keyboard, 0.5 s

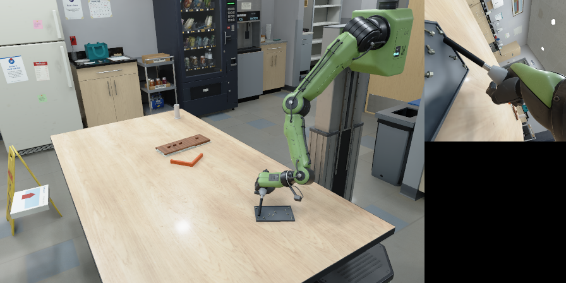R 168 745 1183, -31 77 56, -93 -38 0, 0, tips 35 63 103, 20 37 69, 5 36 69, -9 32 63. Base. Camera 778, -2 40 92, 100 4 0

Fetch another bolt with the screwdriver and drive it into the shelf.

> a1 f2 s4 ring -1 0 1
